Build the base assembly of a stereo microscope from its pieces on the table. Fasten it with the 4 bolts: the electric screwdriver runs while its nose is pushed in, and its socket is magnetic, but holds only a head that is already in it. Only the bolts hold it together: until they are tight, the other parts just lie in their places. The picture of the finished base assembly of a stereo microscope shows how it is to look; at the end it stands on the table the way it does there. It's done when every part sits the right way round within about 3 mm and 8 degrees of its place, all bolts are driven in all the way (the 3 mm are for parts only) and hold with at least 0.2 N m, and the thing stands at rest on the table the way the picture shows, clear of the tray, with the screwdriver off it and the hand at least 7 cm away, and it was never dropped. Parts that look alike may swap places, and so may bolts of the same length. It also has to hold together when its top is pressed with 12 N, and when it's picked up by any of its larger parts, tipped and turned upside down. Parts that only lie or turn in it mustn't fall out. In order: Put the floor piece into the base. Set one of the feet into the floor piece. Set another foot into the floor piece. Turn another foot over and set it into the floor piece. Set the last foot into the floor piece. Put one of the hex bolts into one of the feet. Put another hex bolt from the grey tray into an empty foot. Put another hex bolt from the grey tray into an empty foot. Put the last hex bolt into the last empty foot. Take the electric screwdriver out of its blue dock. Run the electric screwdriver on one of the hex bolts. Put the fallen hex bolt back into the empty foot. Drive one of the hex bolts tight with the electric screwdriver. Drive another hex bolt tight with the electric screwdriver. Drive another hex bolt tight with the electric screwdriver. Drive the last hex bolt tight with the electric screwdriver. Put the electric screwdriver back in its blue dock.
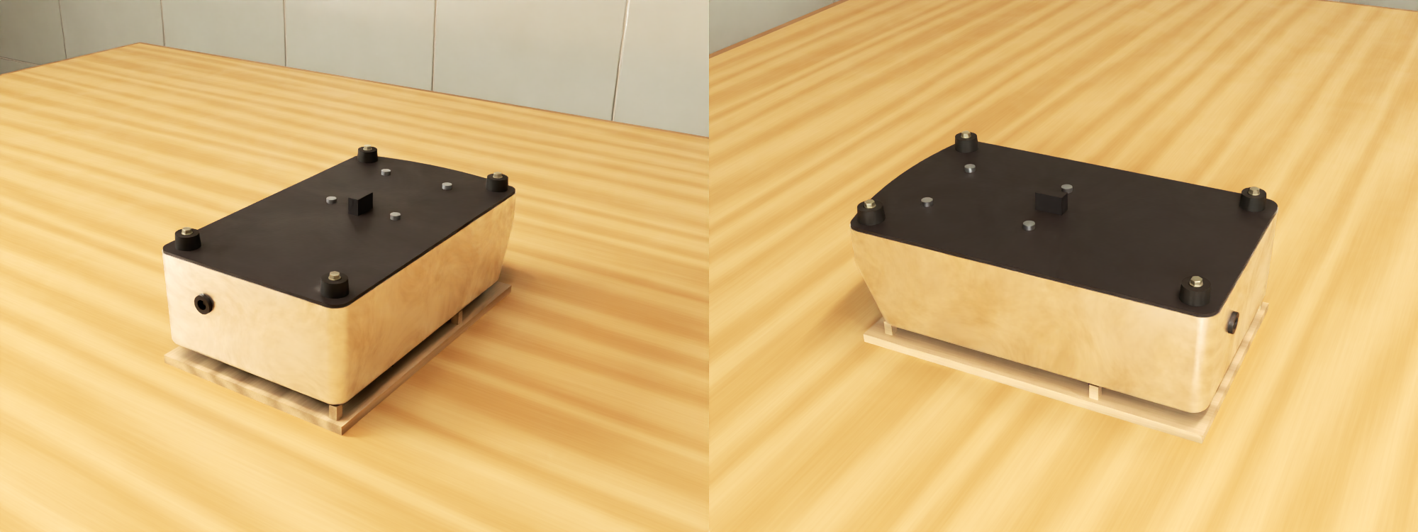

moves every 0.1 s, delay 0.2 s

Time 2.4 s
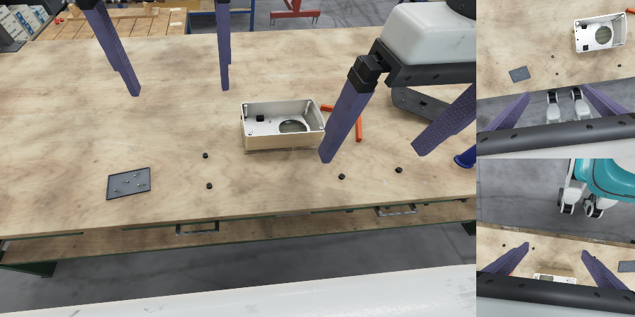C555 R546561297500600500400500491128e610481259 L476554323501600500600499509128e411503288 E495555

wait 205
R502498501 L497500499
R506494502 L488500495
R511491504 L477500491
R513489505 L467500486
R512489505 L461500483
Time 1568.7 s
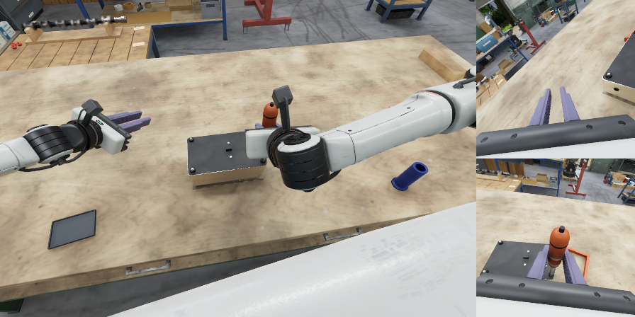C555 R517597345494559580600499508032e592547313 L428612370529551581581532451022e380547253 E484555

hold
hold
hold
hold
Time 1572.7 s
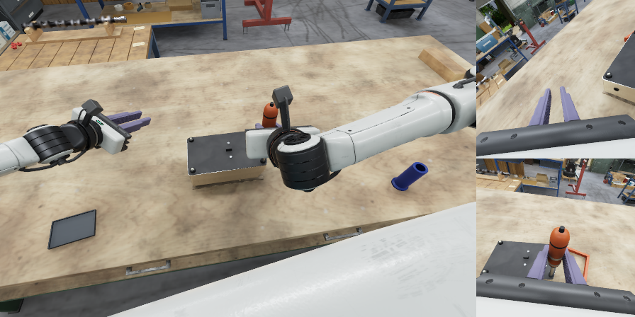C555 R517597345494559580600499508032e592547313 L428612370529551581581532451022e380547253 E484555

hold
hold
hold
hold
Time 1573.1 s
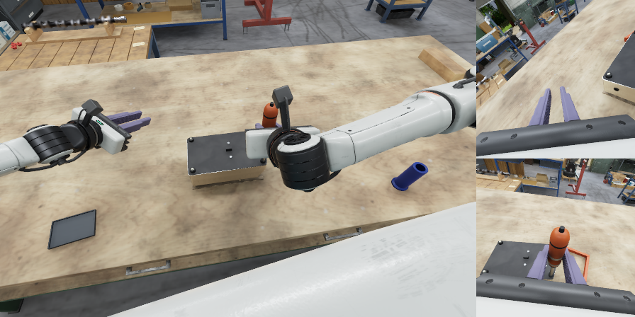C555 R517597345494559580600499508032e592547313 L428612370529551581581532451022e380547253 E484555

hold
hold
hold
hold
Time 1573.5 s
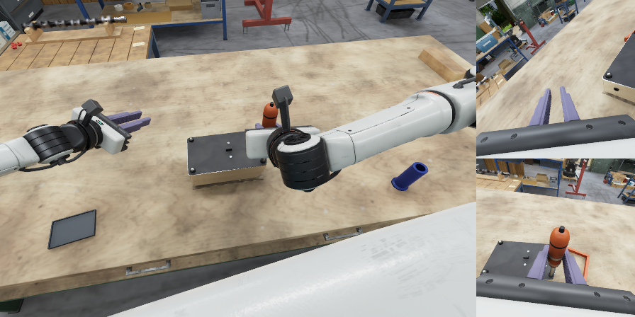C555 R517597345494559580600499508032e592547313 L428612370529551581581532451022e380547253 E484555

hold
hold
hold
hold
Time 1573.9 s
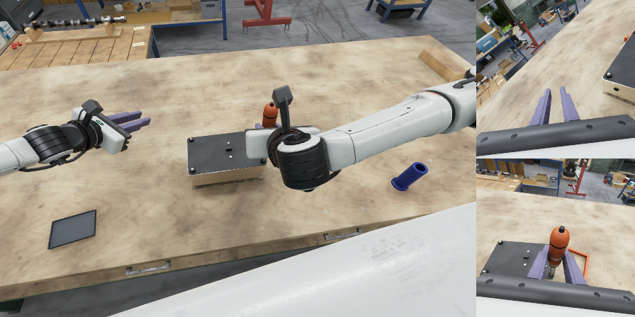C555 R517597345494559580600499508032e592547313 L428612370529551581581532451022e380547253 E484555

hold
hold
hold
hold
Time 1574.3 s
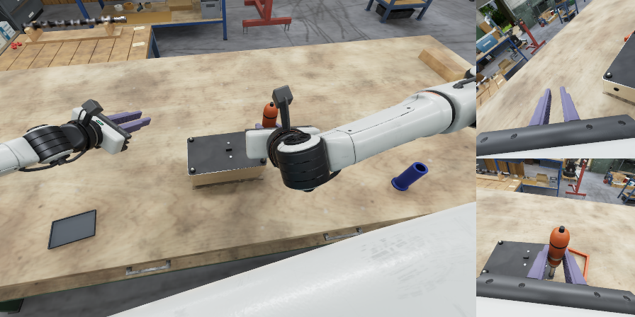C555 R517597345494559580600499508032e592547313 L428612370529551581581532451022e380547253 E484555

hold
hold
hold
hold
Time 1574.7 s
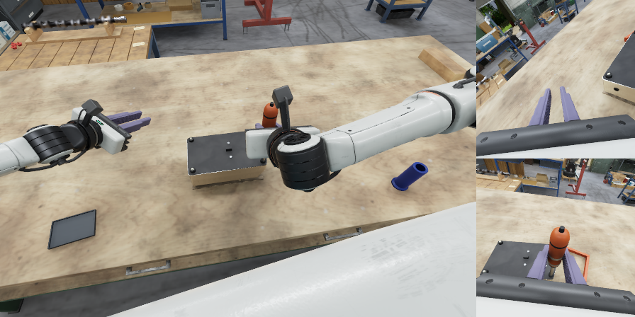C555 R517597345494559580600499508032e592547313 L428612370529551581581532451022e380547253 E484555

hold
hold
hold
hold
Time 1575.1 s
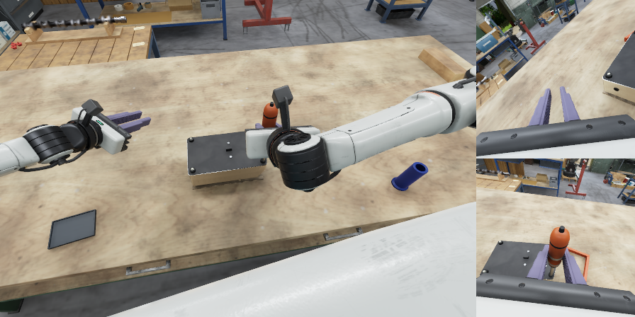C555 R517597345494559580600499508032e592547313 L428612370529551581581532451022e380547253 E484555

hold
hold
hold
hold
